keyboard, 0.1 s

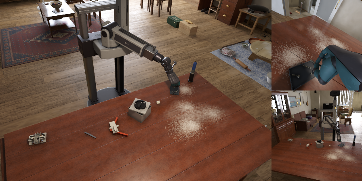R 375 1073 1307, 16 96 22, 53 10 -84, 0, tips 19 41 104, 20 54 103, 7 33 75, -8 29 68, -17 31 60. Base. Camera 1919, 2 66 75, 100 -3 0

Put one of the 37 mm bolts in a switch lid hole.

> a1 r3 s2
